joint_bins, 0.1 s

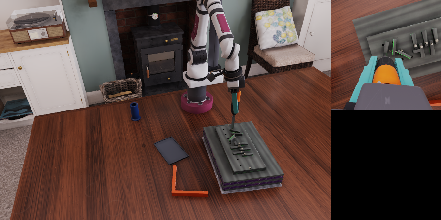R joints 0 9 115 -5 60 -85, 346 40 967, 8 16 -98, 89 -46 0, 30. Camera 1127 -416 1604, -79 17 -59, 25 97 -5

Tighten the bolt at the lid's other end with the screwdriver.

128 125 129 127 130 128 0
